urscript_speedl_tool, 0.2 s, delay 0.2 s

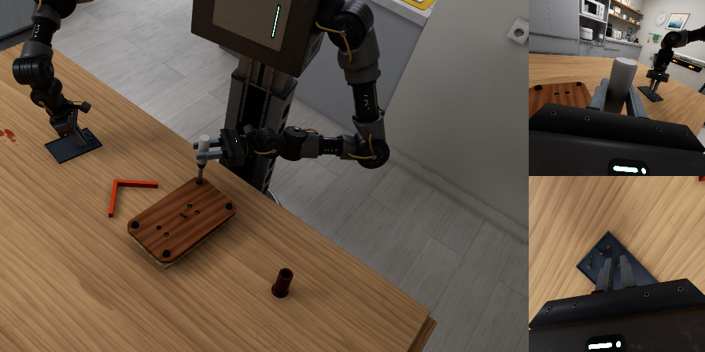R -378 1218 1178, 37 93 6, 16 0 -99, 13. L -7 1048 1026, -96 3 -28, -28 0 96, 30. Base. Camera 1250, 13 73 67, 99 -17 0

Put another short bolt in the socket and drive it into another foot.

speedl(in_tool([0.000, 0.007, 0.023, 0.00, 0.00, 0.00]), a=5) # right
rq_move(225) # right
speedl(in_tool([0.000, 0.000, 0.000, 0.00, 0.00, 0.00]), a=5) # left
rq_move(255) # left
set_base([0.000, 0.000, 0.00])
